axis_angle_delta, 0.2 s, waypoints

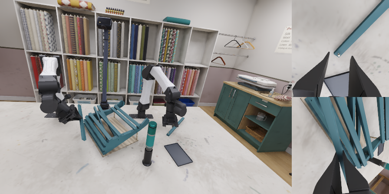R 310 -91 134, -13 62 -78, -19 75 63, 10. L 283 456 64, 1 11 -99, 24 96 11, 44. Camera 990 135 556, -91 18 -37, 15 98 11

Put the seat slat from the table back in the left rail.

right position: 0.0 0.0 0.0; gripper: 0.0
left position: -0.4 -0.1 0.0; rotation: 0.02 -0.07 1.00 8.2
